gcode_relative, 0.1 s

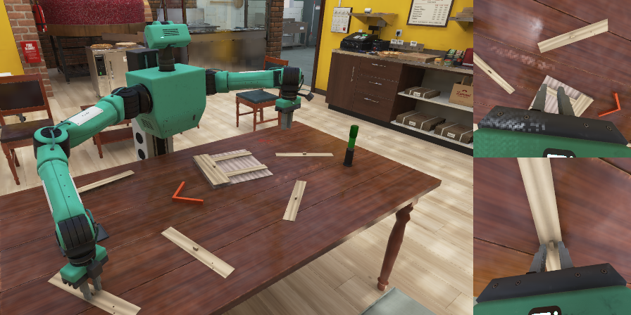R 572 -724 20, 0 1 -100, -26 97 1, 24. L 632 149 275, 0 0 -100, -12 -99 0, 22. Base. Camera 1271 -939 747, -57 69 -45, 76 65 1

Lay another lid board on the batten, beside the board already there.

T1 G91 G1 X0.0 Y0.1 Z0.0 A-0.5 B-0.1 C0.0 S23.9
